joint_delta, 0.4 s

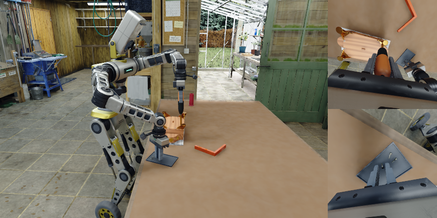R joints 75 56 -102 86 -97 65 -24, 454 -333 23, -1 0 -100, -84 55 0, 18. L joints 106 0 -102 68 -72 81 82, 486 -63 261, 6 -6 -100, 29 -95 8, 34. Torso joints 413. Base. Camera 850 -1301 646, -34 88 -32, 93 36 0

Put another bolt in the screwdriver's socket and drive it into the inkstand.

R501513500508501500494500 L491498494499496493499490 B500500500
